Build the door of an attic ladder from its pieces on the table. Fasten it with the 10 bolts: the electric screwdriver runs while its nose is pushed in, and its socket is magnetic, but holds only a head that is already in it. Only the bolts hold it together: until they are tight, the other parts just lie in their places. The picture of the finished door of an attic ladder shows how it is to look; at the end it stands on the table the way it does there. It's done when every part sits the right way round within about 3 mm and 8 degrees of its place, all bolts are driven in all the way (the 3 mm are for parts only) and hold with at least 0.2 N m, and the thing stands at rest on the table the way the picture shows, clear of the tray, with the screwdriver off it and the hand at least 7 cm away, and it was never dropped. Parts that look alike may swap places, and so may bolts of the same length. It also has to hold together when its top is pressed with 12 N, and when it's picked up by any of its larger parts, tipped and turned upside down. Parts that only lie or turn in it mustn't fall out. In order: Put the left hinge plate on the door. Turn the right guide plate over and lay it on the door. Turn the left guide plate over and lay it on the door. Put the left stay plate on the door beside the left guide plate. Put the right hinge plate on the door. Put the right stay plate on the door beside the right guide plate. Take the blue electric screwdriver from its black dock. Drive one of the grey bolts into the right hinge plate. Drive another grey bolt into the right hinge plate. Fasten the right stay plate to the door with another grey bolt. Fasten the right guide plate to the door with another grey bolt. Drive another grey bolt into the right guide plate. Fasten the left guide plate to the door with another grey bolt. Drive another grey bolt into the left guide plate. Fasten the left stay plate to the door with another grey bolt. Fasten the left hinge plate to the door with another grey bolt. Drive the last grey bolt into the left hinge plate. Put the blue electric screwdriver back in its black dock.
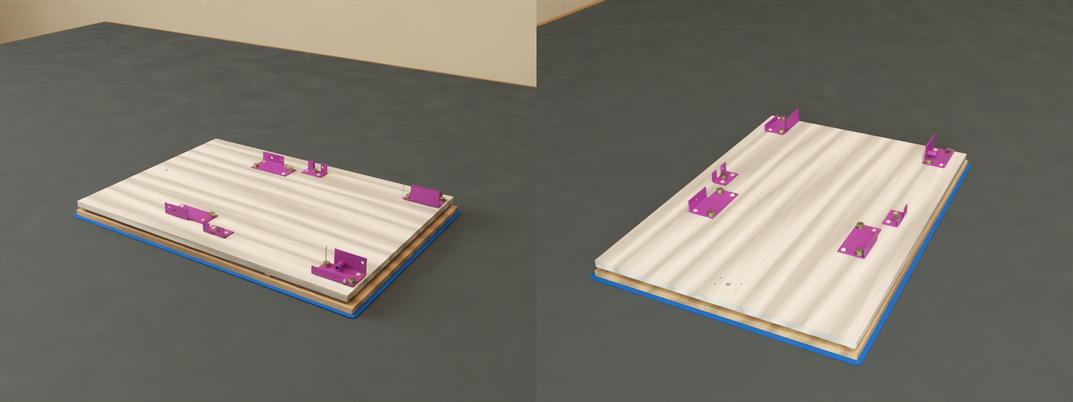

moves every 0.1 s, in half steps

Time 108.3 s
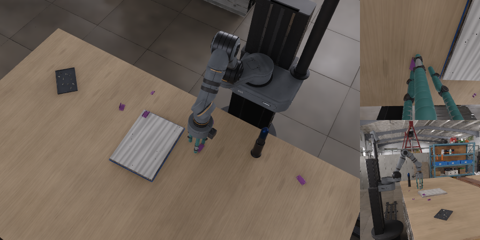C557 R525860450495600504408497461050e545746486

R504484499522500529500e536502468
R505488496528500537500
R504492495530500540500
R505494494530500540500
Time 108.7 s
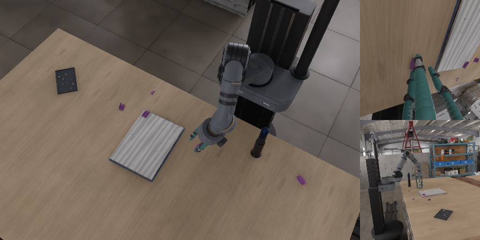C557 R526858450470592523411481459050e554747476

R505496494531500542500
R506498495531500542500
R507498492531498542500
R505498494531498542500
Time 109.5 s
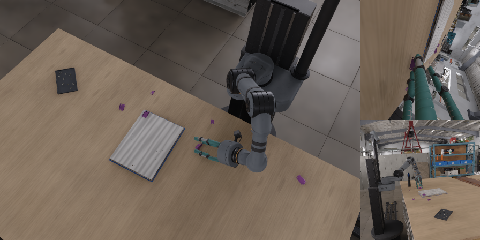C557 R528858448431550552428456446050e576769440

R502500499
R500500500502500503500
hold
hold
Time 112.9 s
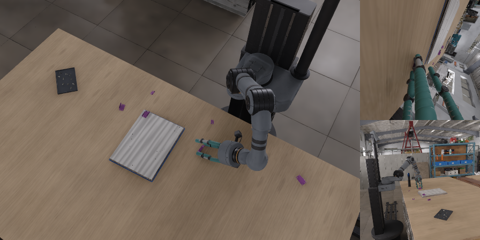C557 R530860447436560548424460449051e575768442

R497502502477502470500
R497504502478502471500
R497504502480500470500
R497504502479500468500
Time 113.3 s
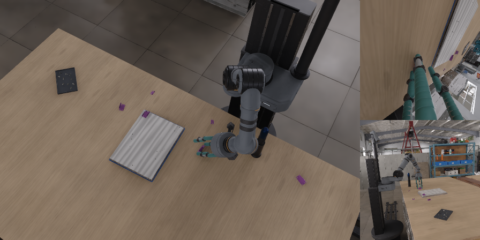C557 R529860447452580536416470454051e566756455

R497506502479500468500
R498506501479500468500
R497506502480502470500
R497508502480502470500
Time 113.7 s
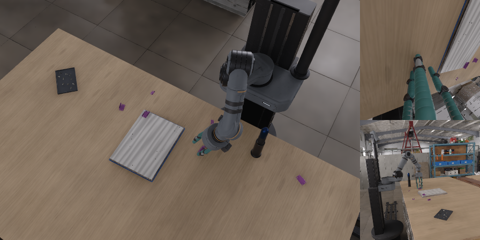C557 R529861447470592524411482458051e557749469

R497508502479500468500
R498508504479500468500
R498508504477502470500
R497508502481502474500
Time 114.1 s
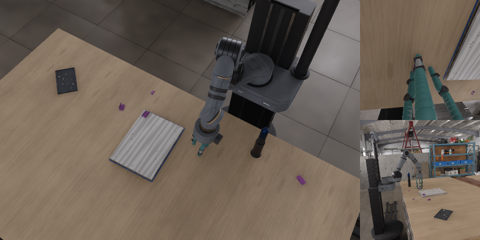C557 R529863448494600506408497460050e548747481

R496506501488500481500
R498504501494500489500
R500502500496500495509
hold
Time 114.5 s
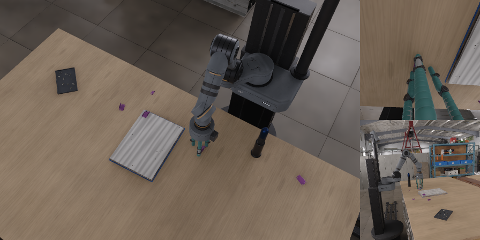C557 R528863448501600501408501460053e544747484

hold
hold
hold
hold
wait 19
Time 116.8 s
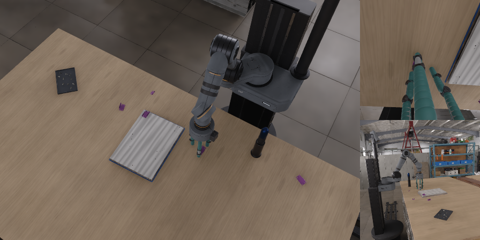C557 R528863448501600501408501460060e544747484

R501496502
R501492502
R501486502
R500482500500500500467
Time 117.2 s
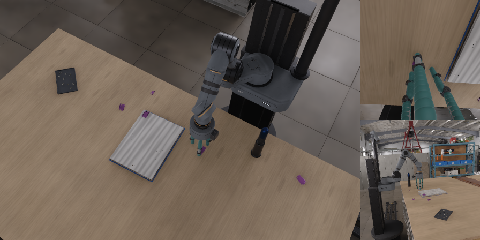C557 R528861448501600501408501460060e545746486

R500480497500508500500
R502480496500516500500
R504486495501526502500
R504494495500538503500
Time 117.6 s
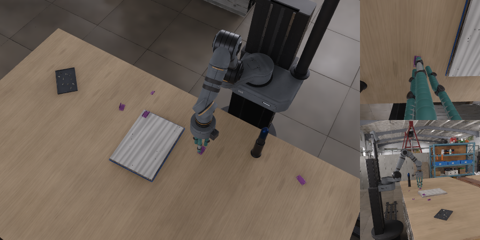C557 R529857447500600501403500475028e546745487

R504498492498548501500
R504500492498552501500
R504502492498554501500
R506504491498554501500
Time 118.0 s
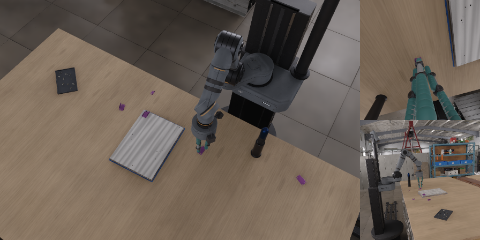C557 R530858445499600500401499515027e548744486

R506504491500554500500
R506504491500554500500
R504506492500548500500
R504508495500538500500
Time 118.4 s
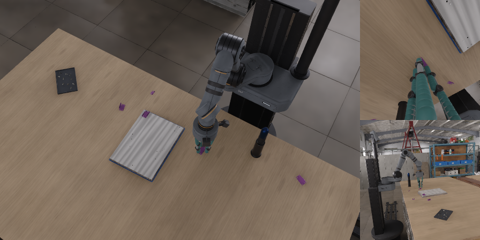C557 R531859444499600500412500547027e549745483

R502508496500526500500
R502506499500516500500
hold
hold
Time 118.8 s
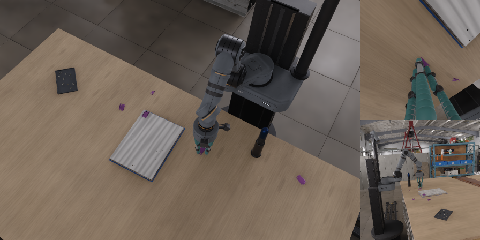C557 R531860443500600500419500559027e549745482

hold
R499500498500500500500
hold
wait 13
R500502500
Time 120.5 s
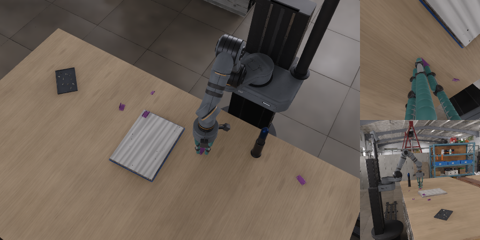C557 R531860443500600500419500559027e549745482

R500506500
R500508500
R500510500
R500510500
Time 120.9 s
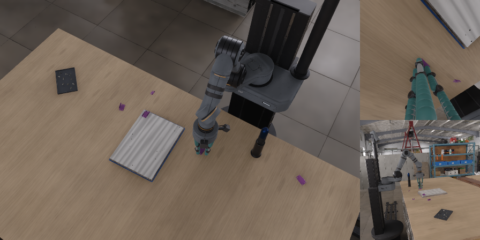C557 R531862443500600500419500559027e548746481

R500510500
hold
R502502499500500500481
hold
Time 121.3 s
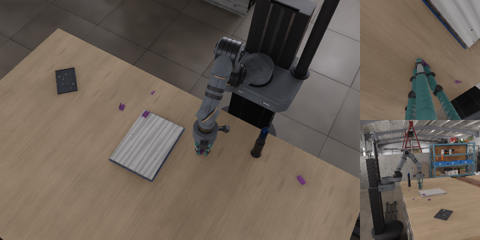C557 R531863443500600500419500559025e548746480

R500502500
hold
hold
R500500500500500500497
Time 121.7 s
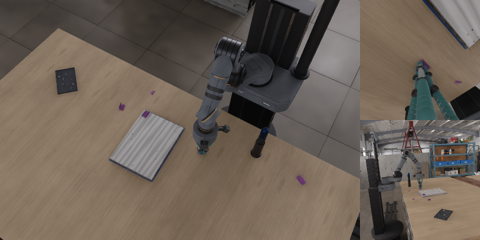C557 R531863443500600500419500559006e548746480

hold
hold
hold
hold
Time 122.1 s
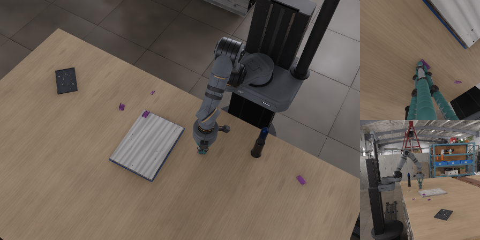C557 R531863443500600500419500559005e548746480

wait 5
R500496500
R500488500
R500480500
R492476499
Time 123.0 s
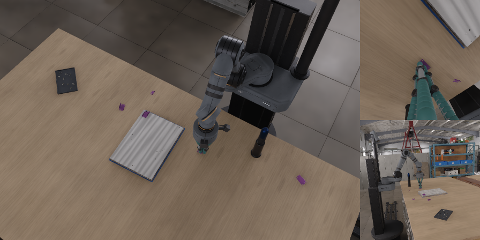C557 R531861443500600500419500559005e549745481

R478472497
R458470494500496500500
R434470489500494500500
R416474485500494500500
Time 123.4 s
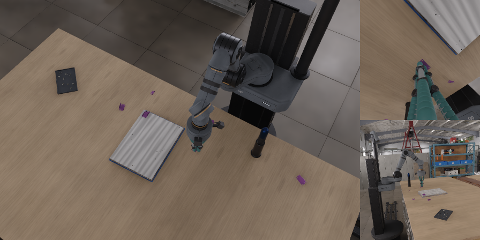C557 R522854441500600500418500557005e545745483

R405478483500492500500
R400484483501490502500
R397494482501492502500
R398504481498492501500
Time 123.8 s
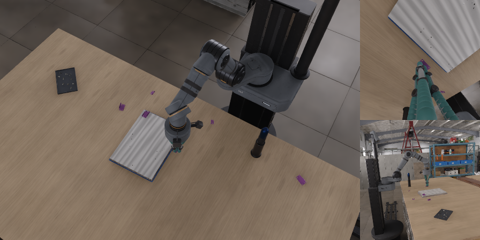C557 R501850438500600501415500552005e534752479

R408514484498492501500
R423522487500494503500
R446526491500496503500
R467526492500496503500
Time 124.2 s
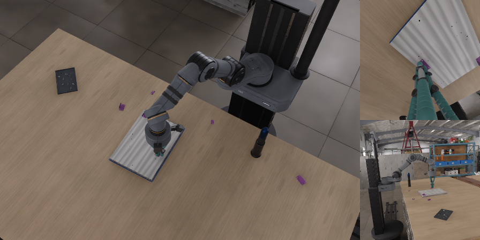C557 R484854435500600501412500548005e523761474

R485522496
R496516498
hold
R500500500498500501500
